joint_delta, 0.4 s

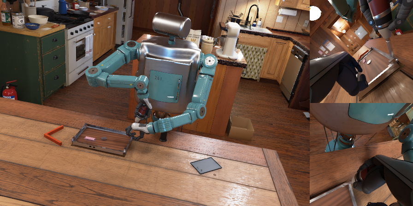R joints 69 34 -82 127 73 -87 -30, 310 -107 141, 22 -37 -90, -44 79 -43, 25, tips 16 25 124, 24 66 125, 6 66 124. L joints 37 -1 -38 70 72 -62 -66, 444 -119 73, -1 -42 -91, 1 91 -42, 2, tips 17 -34 106, 18 -60 108, 7 -44 74. Torso joints 319. Base. Camera 1664 115 911, -89 -9 -44, -16 98 12

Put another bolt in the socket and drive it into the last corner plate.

R508501510507515494504485t503533487i498487496m500487495 L500500500500500500500501t500500500i500501500m500500500
